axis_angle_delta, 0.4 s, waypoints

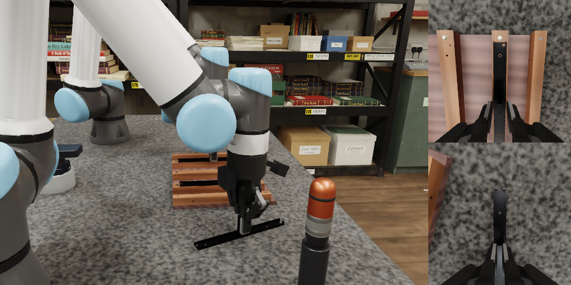R 454 -256 31, -1 0 -100, 38 -92 0, 8. L 424 96 57, -1 0 -100, -4 100 0, 24. Camera 337 -841 379, 9 95 -30, 100 -9 1

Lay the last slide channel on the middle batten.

right position: 0.0 0.0 0.3; rotation: -0.01 -1.00 -0.04 0.1; gripper: 0.0
left position: 0.0 0.0 0.3
